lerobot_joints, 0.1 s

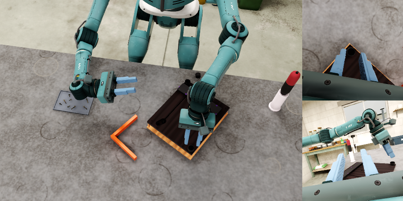R joints 50 16 -28 59 -45 78 -81, 565 -43 949, -8 96 26, 100 9 0, 35. L joints 90 13 -80 35 -105 78 22, 708 191 870, 32 0 -95, 0 -100 0, 29. Torso joints 257. Base. Camera 1177 123 1830, -53 -9 -84, -17 99 0
{"right_j1.pos": 49.9, "right_j2.pos": 16.2, "right_j3.pos": -27.8, "right_j4.pos": 59.2, "right_j5.pos": -44.9, "right_j6.pos": 77.9, "right_j7.pos": -81.4, "right_grip.pos": 32, "left_j1.pos": 90.3, "left_j2.pos": 13.4, "left_j3.pos": -79.6, "left_j4.pos": 35.4, "left_j5.pos": -105.4, "left_j6.pos": 78.4, "left_j7.pos": 21.7, "left_grip.pos": 27, "t1.pos": 257.5, "forward.pos": 0.0, "left.pos": 0.0, "turn_left.pos": 0.0}

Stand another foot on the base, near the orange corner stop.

{"right_j1.pos": 49.9, "right_j2.pos": 16.3, "right_j3.pos": -27.8, "right_j4.pos": 59.2, "right_j5.pos": -44.9, "right_j6.pos": 78.0, "right_j7.pos": -81.5, "right_grip.pos": 32, "left_j1.pos": 90.3, "left_j2.pos": 13.2, "left_j3.pos": -79.7, "left_j4.pos": 35.4, "left_j5.pos": -105.4, "left_j6.pos": 78.4, "left_j7.pos": 21.8, "left_grip.pos": 27, "t1.pos": 257.5, "forward.pos": 0.0, "left.pos": -3.2, "turn_left.pos": 0.0}
